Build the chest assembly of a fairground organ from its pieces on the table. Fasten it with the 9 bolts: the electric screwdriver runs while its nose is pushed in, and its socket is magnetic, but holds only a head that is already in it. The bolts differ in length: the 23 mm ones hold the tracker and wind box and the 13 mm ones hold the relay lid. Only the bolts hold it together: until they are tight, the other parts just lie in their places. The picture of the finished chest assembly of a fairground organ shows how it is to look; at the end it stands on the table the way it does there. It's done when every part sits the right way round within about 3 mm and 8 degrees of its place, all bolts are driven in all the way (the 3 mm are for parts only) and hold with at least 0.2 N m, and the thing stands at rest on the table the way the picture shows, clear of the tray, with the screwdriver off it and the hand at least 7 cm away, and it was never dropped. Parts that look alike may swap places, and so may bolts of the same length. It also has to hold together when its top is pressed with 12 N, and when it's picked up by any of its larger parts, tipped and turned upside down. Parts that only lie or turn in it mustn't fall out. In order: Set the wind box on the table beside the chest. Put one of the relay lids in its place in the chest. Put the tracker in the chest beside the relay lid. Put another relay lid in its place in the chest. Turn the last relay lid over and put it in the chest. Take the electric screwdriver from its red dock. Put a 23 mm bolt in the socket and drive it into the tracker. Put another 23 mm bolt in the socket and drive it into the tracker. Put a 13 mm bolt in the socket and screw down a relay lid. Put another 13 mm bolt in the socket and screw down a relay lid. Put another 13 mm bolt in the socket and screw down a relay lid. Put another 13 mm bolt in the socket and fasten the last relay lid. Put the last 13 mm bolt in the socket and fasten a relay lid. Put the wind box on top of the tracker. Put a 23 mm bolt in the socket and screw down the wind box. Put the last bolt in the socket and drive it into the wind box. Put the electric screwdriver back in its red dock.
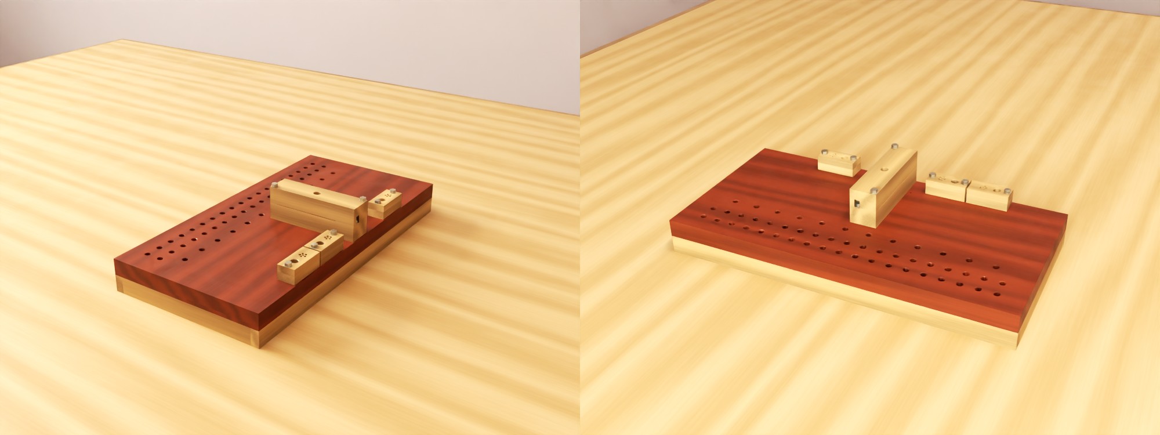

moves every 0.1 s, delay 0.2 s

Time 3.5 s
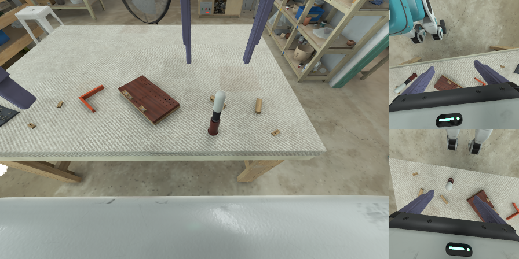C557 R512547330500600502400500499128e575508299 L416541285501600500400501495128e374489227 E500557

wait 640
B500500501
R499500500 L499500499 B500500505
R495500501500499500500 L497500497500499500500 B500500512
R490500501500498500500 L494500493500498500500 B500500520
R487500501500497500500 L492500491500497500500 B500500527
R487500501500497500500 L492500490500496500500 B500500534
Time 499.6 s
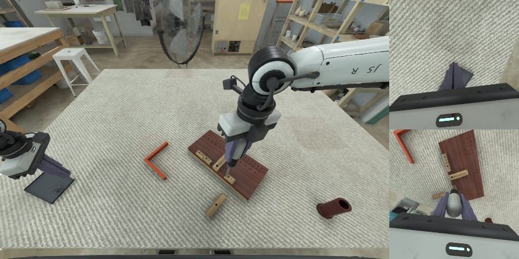C547 R529592306500600499594500535034e600511286 L383626303507600502536500407002e362541231 E500548

L549496511502501492500
L549495511501501492500
R501503500 L549495510501502492500
L549497509502502493500e508517516
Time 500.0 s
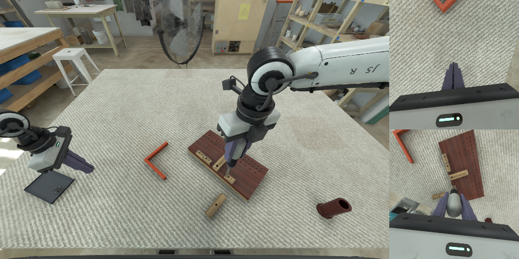C547 R529593306501600499594500535034e600511287 L404625308518598504534498406002e364549236 E500548

L550497509502501493500
L550496509502501492500
L550496508502501492500
R501503500 L549496508502501493500
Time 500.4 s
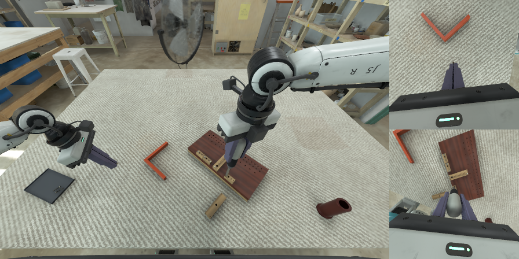C547 R529593306501600499594500535034e600511286 L426622312529596506531496405002e367558243 E500548

L548496509502502493500
L548496510502502492500
L548497510502501492500
L548496510502501493500
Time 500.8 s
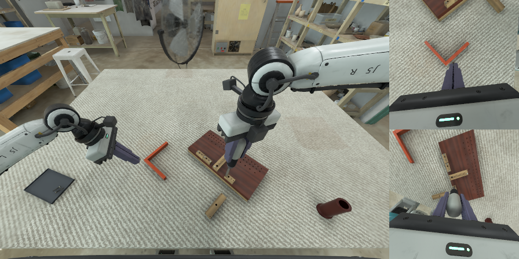C547 R529593306501600498594500535034e600511286 L448620316539592508529496404002e374567252 E500548

L548496510502501493500
L549496510503501493500
L549495510503501492500
L548494510502501492500
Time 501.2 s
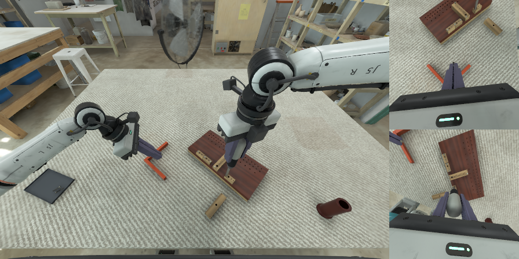C547 R529593306501600498594500535034e600511286 L469619320549587509526495404002e383575261 E500548

L547494511502501493500
L548494510503501493500
L548495509503501492500
L547495509503501492500
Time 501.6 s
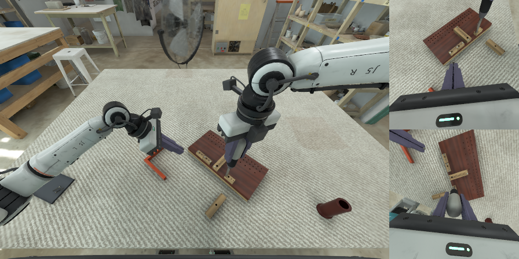C547 R529593306501600498594500535034e600511286 L491616325559580510524495403002e395580269 E500548

L547495509503501492500
L546496509503500493500
L539501507502500494500
L528507505502500495500
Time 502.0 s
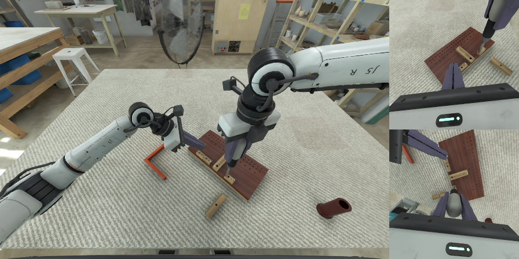C547 R529593306501600498594500535034e600511286 L512613329568573512522497402002e408584275 E500548

L516515502501500497500
L505522500
L501521500
L500518500
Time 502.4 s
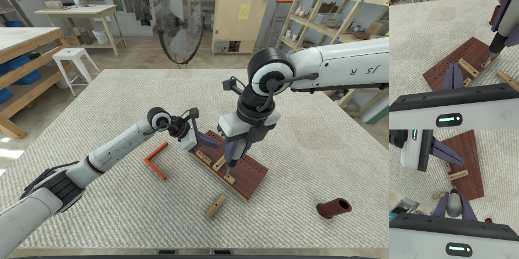C547 R529593306501600498594500535034e600511286 L525616331573567514521497402002e416588276 E500548

L500513500
L500508500
L500506500
L500506500
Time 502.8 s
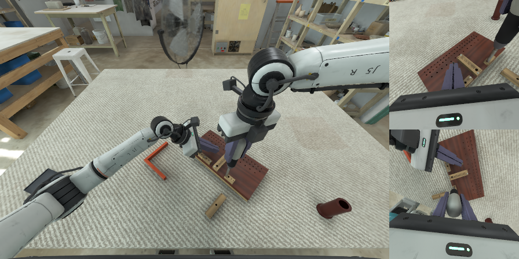C547 R529593306501600498594500535034e600511286 L525624331573567514521498402002e417590274 E500548

L500505500
L500505500
L500504500
L500502500
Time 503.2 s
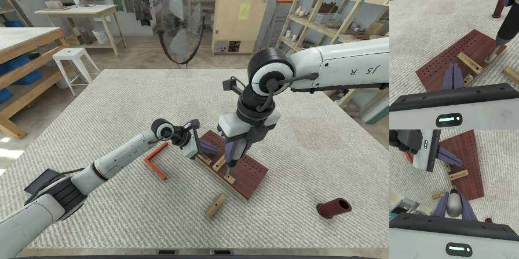C547 R529593306501600498594500535034e600511286 L525626331573567514521497402002e417591273 E500548

L500502500
hold
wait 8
R501503500
R501504500
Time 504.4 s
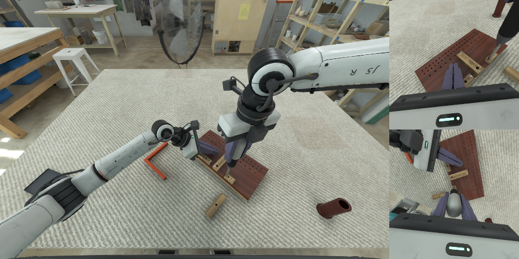C547 R529593306501600499594500535034e600511286 L525627331573567514521498402002e417591273 E500548

hold
hold
hold
hold
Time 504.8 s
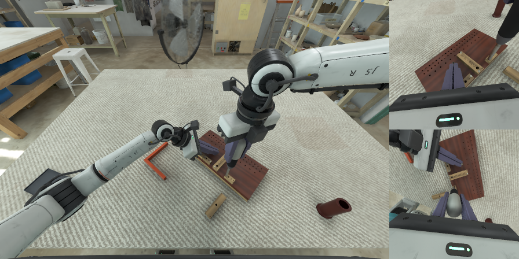C547 R529593306501600499594500535034e600511286 L525627331573567514521498402002e417591273 E500548

R501504500
hold
hold
hold
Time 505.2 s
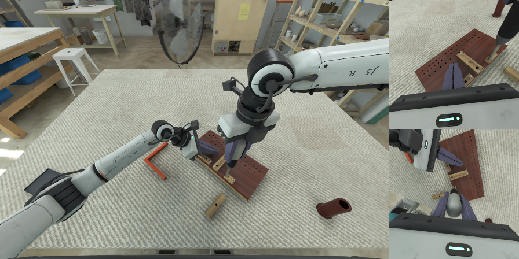C547 R529593306501600499594500535034e600511286 L525627331573567514521498402002e417591273 E500548

hold
hold
hold
hold
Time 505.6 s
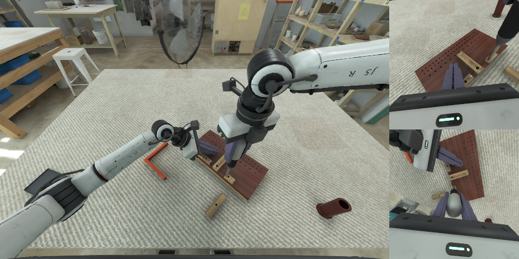C547 R529594306501600499593500536034e600512287 L525627331573567514521498402002e417591273 E500548

R501504500
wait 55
R501503500500499500500
R501501500 L499501500
R500499500500498499500 L499499501
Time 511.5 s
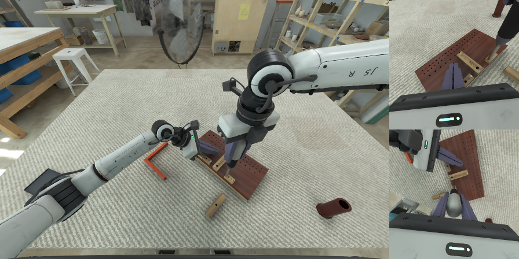C547 R529594306501600499594500535034e600512287 L525627331573567514521498402002e417591273 E500548

R500497500500498499500 L500495501
R500494500500498500500 L501490501
R501489500 L500486500
R500484500500499500500 L495484497e496498500
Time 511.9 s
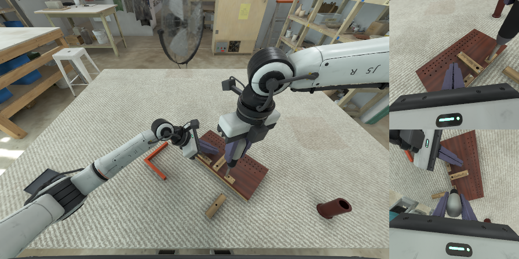C548 R529593305501600499593500538034e600511286 L525626331573567514521497402002e417590273 E500548

R498483500 L490484494500501500500
R495483501500500503500 L483487491500502500500
R492483503500501508500 L475490487500502501500
R487485504499501514500 L468492483500502501500
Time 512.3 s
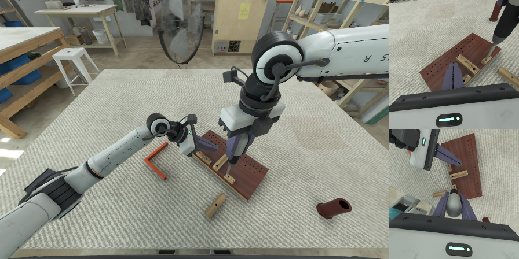C548 R529586305500600498592501539034e601509285 L522619329573567514520498402002e415589274 E500548

R480486505498501520500 L465492480499503501500
R475487506498501524500 L464493480499504501500
R473487507498501526500 L463493480499503501500
R473489507498501525500e518522489 L463493480499503501500
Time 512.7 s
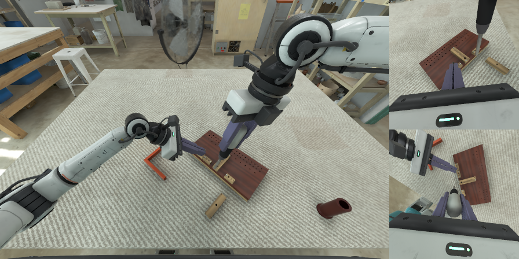C548 R522580307476597496590524537034e607512282 L508615322572569511517498402002e403587268 E500548

R475493506498502523500 L462493481499503501500
R478498504498501517500 L465494482500503501500
R482502502499500511500 L469494483500503501500
R487505500499500506500 L477496487
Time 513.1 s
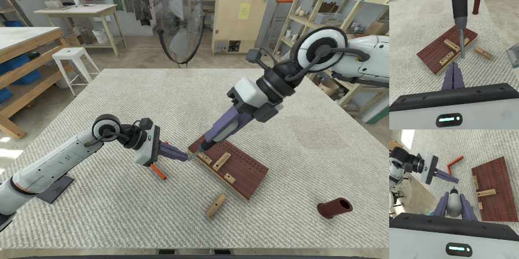C548 R510576310443582494576555534034e615521277 L491611313571570508514498401002e388582260 E500548

R493506499 L485498492499502501500
R497504500 L493499496
hold
hold
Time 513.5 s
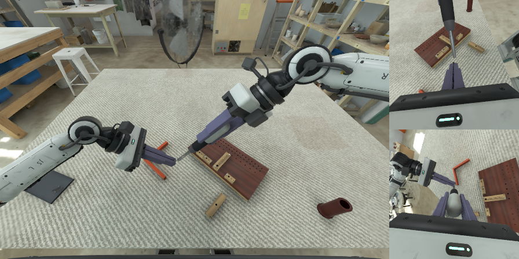C548 R505578310437577493572561533034e615526278 L482610308570571506511498401002e380577253 E500548

hold
R500499500501500501500
hold
hold
hold
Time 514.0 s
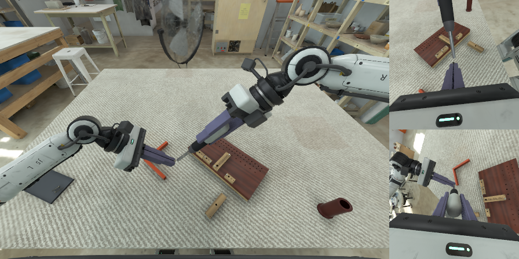C548 R505578310437577494571561534034e615526278 L482610308570571506510498401002e380576253 E500548

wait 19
R499501500
R497502501
R496503502
R496503503 L499499500
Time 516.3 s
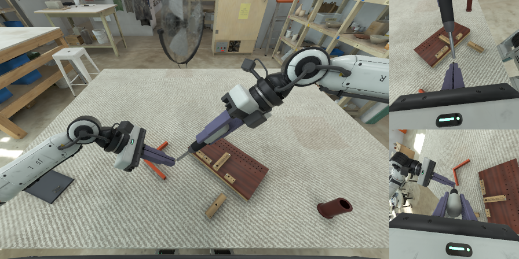C548 R505579310437577494571561534034e615526278 L482610308570571506510498401002e380576253 E500548

R496503501
R497502500
R498501499
R499501499
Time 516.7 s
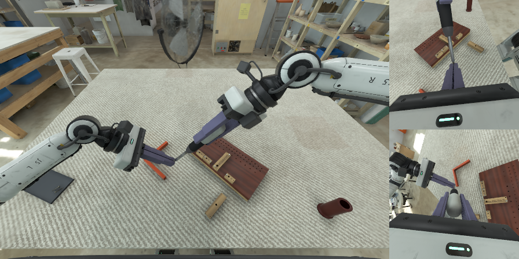C548 R503581311437577494571561534034e613527280 L482609308570571506511498401002e380576253 E500548

hold
hold
L501499500
hold
hold
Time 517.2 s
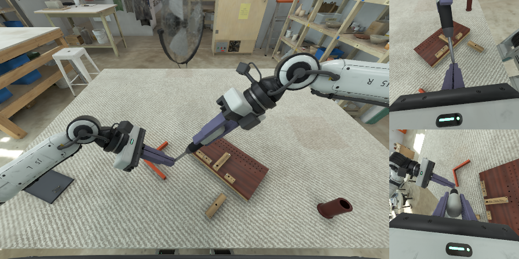C548 R503581311437577494571561534034e613527280 L482610308570571506510498401002e380576253 E500548

hold
R499499500
hold
R499499500
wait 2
R498500500
hold
